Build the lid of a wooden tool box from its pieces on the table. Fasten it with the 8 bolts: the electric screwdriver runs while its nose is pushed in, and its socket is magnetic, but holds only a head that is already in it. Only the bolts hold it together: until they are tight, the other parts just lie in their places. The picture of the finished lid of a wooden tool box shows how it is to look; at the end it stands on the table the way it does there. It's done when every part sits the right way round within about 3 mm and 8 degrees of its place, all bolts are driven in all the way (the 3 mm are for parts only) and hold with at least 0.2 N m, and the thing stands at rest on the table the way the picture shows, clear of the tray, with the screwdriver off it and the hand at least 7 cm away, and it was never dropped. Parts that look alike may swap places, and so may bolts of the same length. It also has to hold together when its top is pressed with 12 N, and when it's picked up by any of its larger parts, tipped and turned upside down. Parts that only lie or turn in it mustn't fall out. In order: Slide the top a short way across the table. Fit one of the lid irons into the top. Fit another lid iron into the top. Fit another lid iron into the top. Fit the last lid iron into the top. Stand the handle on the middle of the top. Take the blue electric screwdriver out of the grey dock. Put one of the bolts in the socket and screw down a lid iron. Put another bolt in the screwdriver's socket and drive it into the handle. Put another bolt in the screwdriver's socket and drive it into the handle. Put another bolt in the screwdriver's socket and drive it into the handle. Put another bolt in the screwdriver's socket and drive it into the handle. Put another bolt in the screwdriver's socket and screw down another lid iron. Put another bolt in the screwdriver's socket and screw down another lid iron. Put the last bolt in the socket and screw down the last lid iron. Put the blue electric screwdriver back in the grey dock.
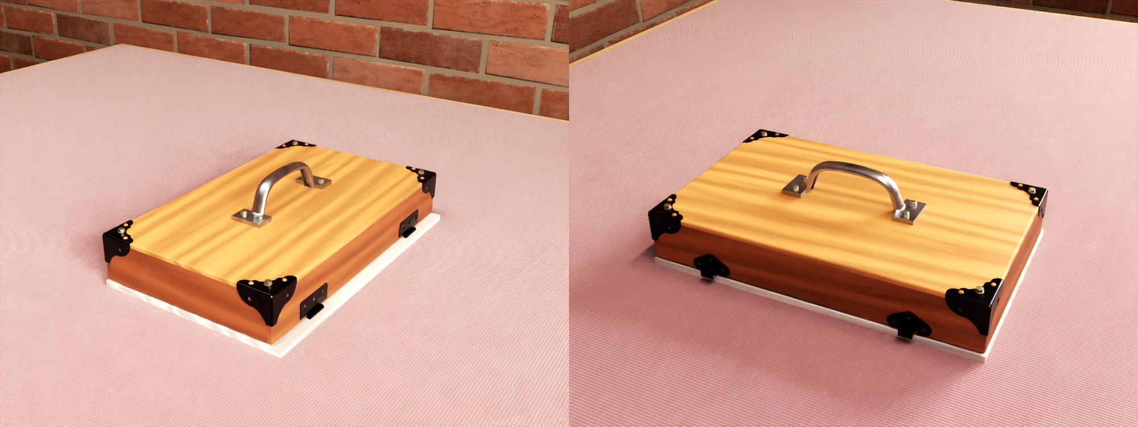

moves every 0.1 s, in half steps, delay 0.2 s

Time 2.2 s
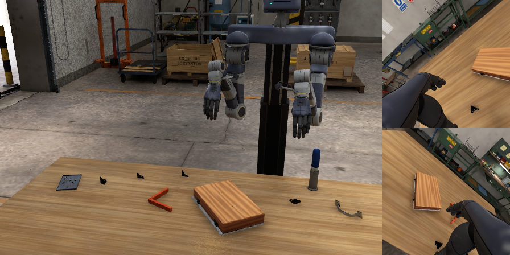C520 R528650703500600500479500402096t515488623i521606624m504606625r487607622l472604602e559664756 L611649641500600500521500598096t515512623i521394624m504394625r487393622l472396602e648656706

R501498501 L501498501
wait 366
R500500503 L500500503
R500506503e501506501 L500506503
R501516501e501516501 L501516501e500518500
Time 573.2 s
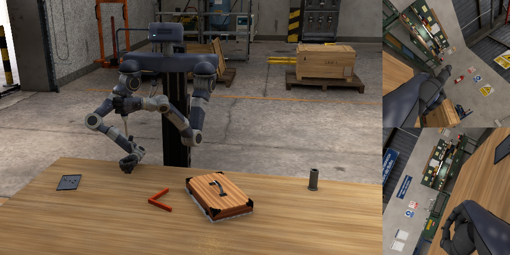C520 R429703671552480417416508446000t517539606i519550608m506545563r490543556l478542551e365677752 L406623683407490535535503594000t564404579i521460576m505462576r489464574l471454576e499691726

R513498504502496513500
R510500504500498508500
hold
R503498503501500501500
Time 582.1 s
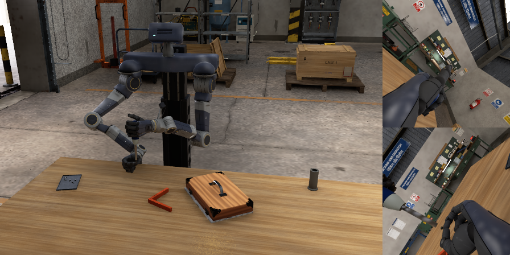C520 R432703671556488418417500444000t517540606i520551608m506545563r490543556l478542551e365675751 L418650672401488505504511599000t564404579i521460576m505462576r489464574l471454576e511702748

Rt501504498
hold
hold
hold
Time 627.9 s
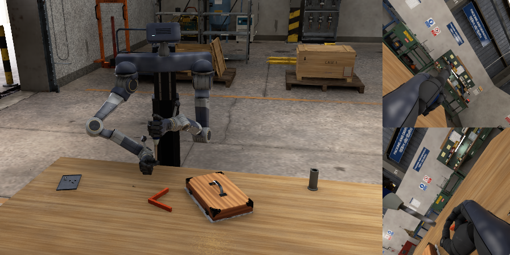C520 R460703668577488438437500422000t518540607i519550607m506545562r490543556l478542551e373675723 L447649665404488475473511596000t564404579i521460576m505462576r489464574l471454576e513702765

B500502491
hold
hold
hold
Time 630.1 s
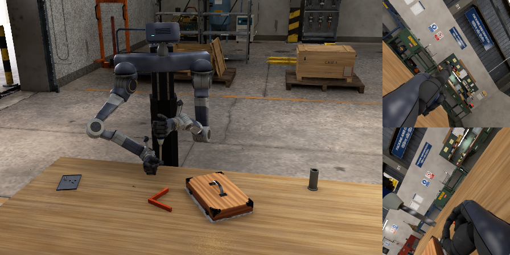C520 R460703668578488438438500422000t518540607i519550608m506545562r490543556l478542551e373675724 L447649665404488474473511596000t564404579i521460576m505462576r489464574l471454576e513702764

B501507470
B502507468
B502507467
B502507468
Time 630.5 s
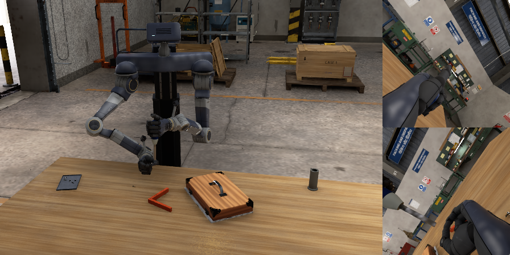C520 R452703668572488432431500427000t518540607i519550608m506545562r490543556l478542551e370675732 L439648667402488483481511598000t564404579i521460576m505462576r489464574l471454576e513702760

B502507468
B500499503
hold
hold
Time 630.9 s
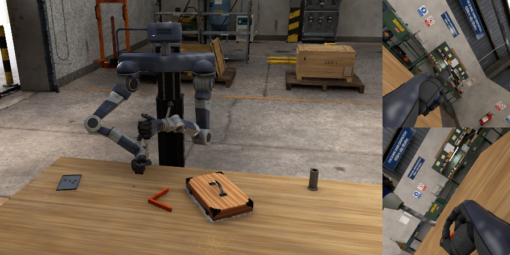C520 R443703669566488426425500434000t518540607i519550607m506545562r490543556l478542551e368675738 L430649669401488492490511599000t564404579i521460576m505462576r489464574l471454576e512702756

hold
hold
hold
hold
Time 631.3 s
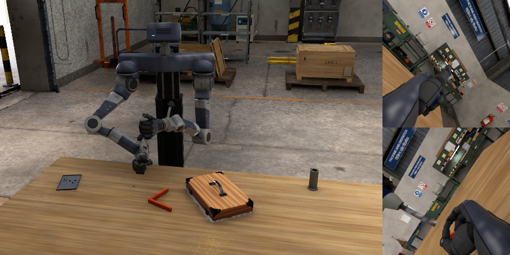C520 R447703668568488428427500431000t518540607i519550608m506545562r490543556l478542551e368675736 L433649668401488488487511599000t564404579i521460576m505462576r489464574l471454576e512702757

hold
hold
hold
hold
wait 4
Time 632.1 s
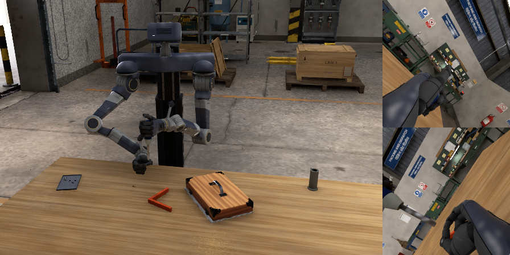C520 R447703668568488428427500431000t518540607i519550608m506545562r490543556l478542551e368675736 L433649668401488488487511598000t564404579i521460576m505462576r489464574l471454576e512702757

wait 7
B500500501
B499498511
B499494528
B499490545
B499488552
L499498501 B499489549
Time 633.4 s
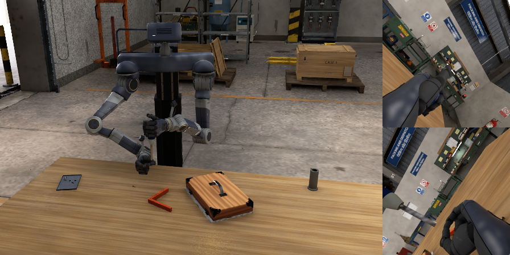C520 R454703668574488433433500426000t518540607i519550608m506545562r490543556l478542551e371675729 L441649666403488481479511597000t564404579i521460576m505462576r489464574l471454576e513702761

B499492537
B499496519
B500502489
hold
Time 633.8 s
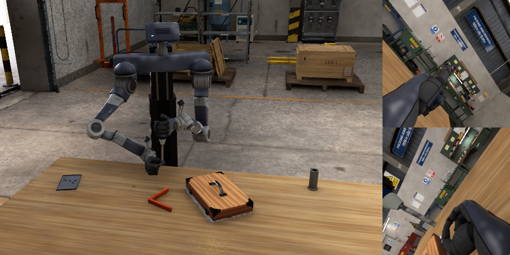C520 R465703668581488442442500419000t518540607i519550608m506545562r490543556l478542551e375675720 L452649665405488470468511594000t564404579i521460576m505462576r489464574l471454576e513702767

hold
hold
hold
hold
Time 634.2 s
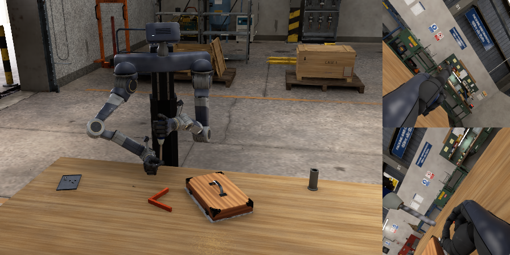C520 R462703668579488440439500421000t518540607i519550608m506545562r490543556l478542551e374675722 L449649665405488473471511595000t564404579i521460576m505462576r489464574l471454576e513702766

hold
hold
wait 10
B500502491
B501504481
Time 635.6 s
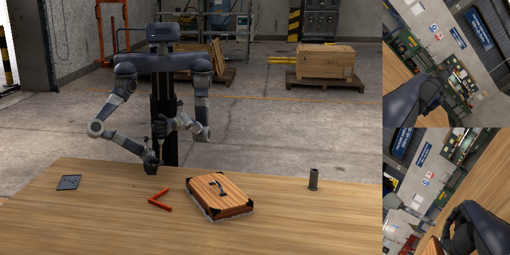C520 R462703668579488440439500421000t518540607i519550608m506545562r490543556l478542551e374675722 L449649665405488473471511595000t564404579i521460576m505462576r489464574l471454576e513702766

B501506475
B501506473
B501506472
B501506474
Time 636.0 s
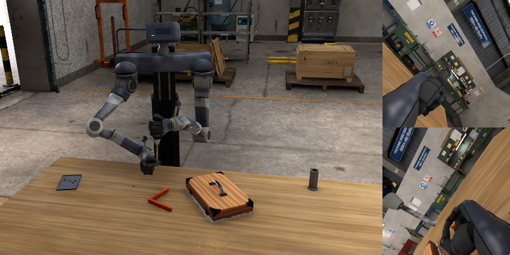C520 R455703668574488434433500426000t518540607i519550608m506545562r490543556l478542551e371675728 L441649666403488480479511597000t564404579i521460576m505462576r489464574l471454576e513702762

B501506477
B501504481
B501503485
L500498503 B500502490
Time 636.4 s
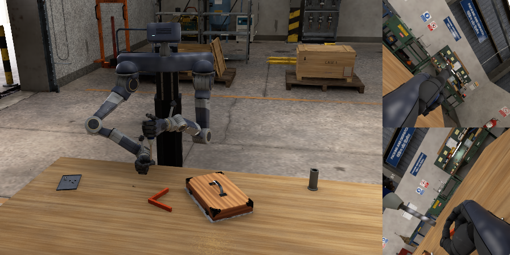C520 R449703668570488429429500430000t518540607i519550608m506545562r490543556l478542551e369675734 L435649667402488486485511598000t564404579i521460576m505462576r489464574l471454576e513702758

hold
B500500501
hold
hold
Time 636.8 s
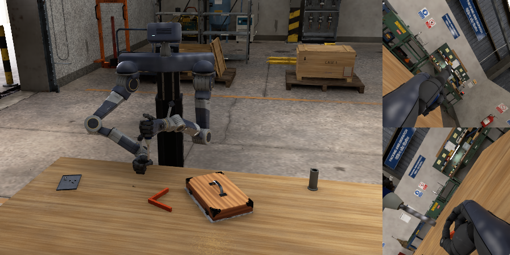C520 R447703669569488428428500431000t518540607i519550608m506545562r490543556l478542551e368675736 L434649668402488488486511598000t564404579i521460576m505462576r489464574l471454576e513702757

hold
hold
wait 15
B500499505
B500496519
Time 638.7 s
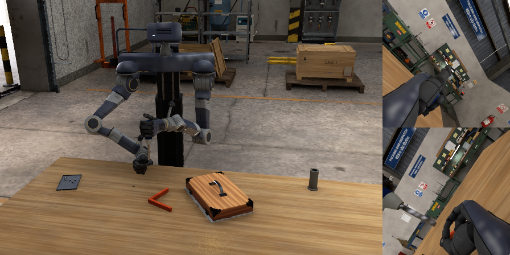C520 R447703668569488428428500431000t518540607i519550608m506545562r490543556l478542551e368675736 L434649668402488488486511598000t564404579i521460576m505462576r489464574l471454576e513702757

B499492537
B499489549
B499488551
B499490544
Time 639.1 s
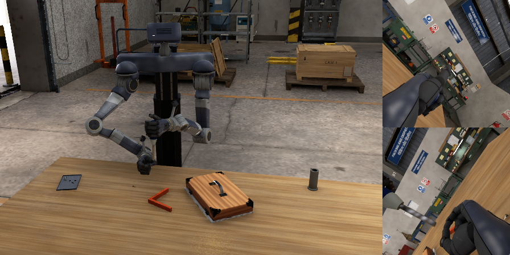C520 R457703668575488435435500424000t518540607i519550608m506545562r490543556l478542551e372675727 L444649666403488478477511597000t564404579i521460576m505462576r489464574l471454576e513702763

B499494527
B500501494
hold
hold
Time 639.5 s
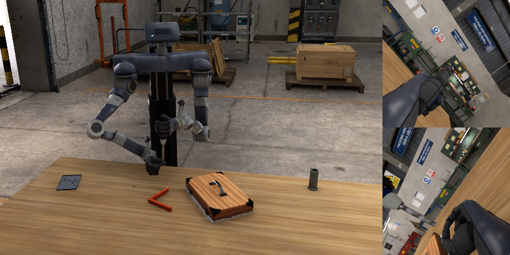C520 R463703668580488441441500420000t518540607i519550608m506545562r490543556l478542551e374675721 L450649665405488471470511595000t564404579i521460576m505462576r489465574l471454576e513702767

hold
hold
hold
hold
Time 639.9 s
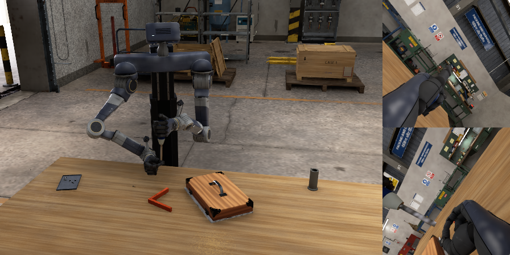C520 R462703668579488440440500420000t518540607i519550608m506545562r490543556l478542551e374675722 L449649665405488472471511595000t564404579i521460576m505462576r489465574l471454576e513702766

hold
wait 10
B500501495
B501504485
B501506476
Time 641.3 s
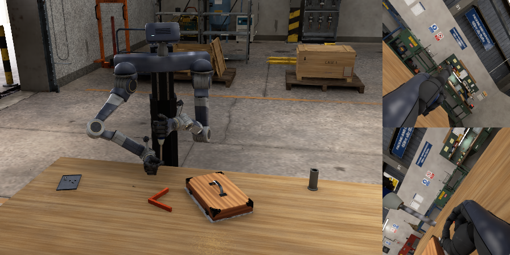C520 R462703668579488440439500420000t518540607i519550608m506545562r490543556l478542551e373675722 L449649665405488472471511595000t564404579i521460576m505462576r489465574l471454576e513702766

B501506473
B501506474
B501506474
L500498503 B501505476
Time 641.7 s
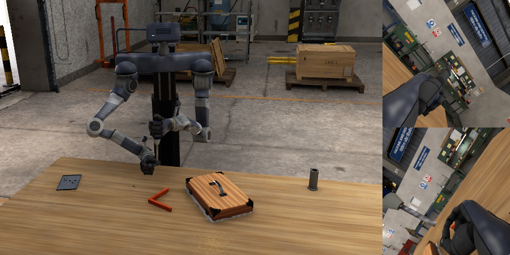C520 R455703668574488434433500425000t518540607i519550608m506545562r490543556l478542551e371675729 L441649666403488480479511597000t564404579i521460576m505462576r489465574l471454576e513702761

B501504480
B500503484
B500502489
B500501495
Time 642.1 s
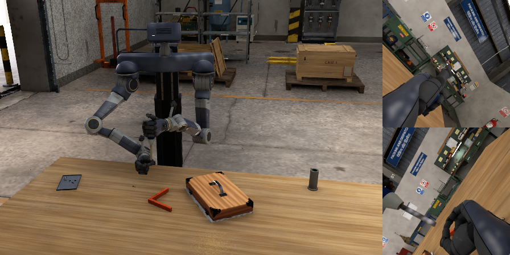C520 R449703668570488430429500429000t518540607i519550608m506545562r490543556l478542551e369675734 L436649667402488486484511598000t564404579i521460576m505462576r489465574l471454576e513702758

B500500500
hold
hold
hold
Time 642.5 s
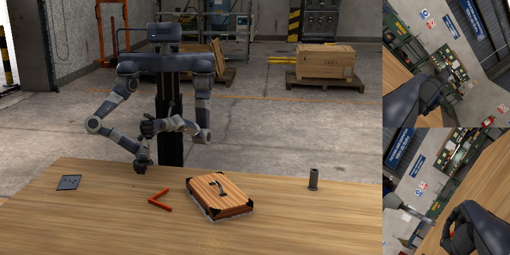C520 R448703668569488429428500430000t518540607i519550608m506545562r490543556l478542551e368675735 L434649668402488487486511598000t564404579i521460576m505462576r489465574l471454576e512702758

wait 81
R499498499503500497500t501510494i502491494m500500502r500499501l500500501 L501494501
R494498495506502490500t502517489i503486489 L500490500
R488498489510502485500t502515490i503488491r500499502 L500488500
R485500487514502481500t501509495i501493496m500501504r500498503l500499501 L499488499
